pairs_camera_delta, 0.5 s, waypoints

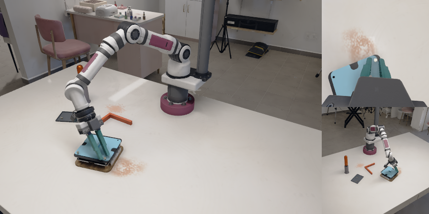R -203 168 910, 35 92 19, -68 39 -62, 17. Camera 1455, 0 -85 -53

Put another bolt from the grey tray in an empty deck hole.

position x=-34 y=-54 z=+16 rotation rx=+5.7 ry=-3.0 rz=+4.8 grip=+4
